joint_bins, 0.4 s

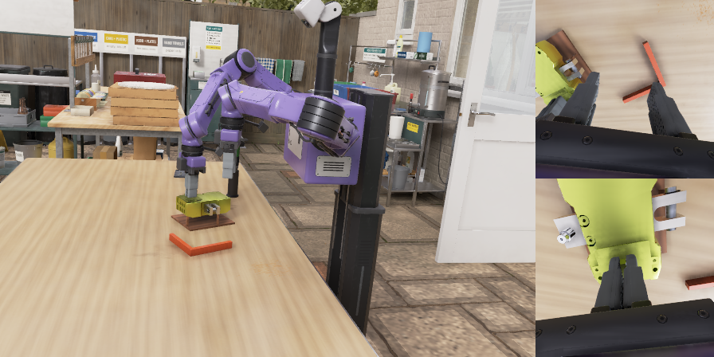R joints 129 -10 43 87 -19 -61 51, 463 53 859, 0 0 -100, -41 91 0, 7. L joints 126 65 70 133 -36 -109 88, 363 205 972, 0 1 -100, 21 98 1, 60. Torso joints 678. Base. Camera 514 1579 1320, -18 -95 -25, -98 17 7

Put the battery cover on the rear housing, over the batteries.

127 127 127 127 128 129 128 13 128 128 128 128 128 128 128 162 128 128 128 128
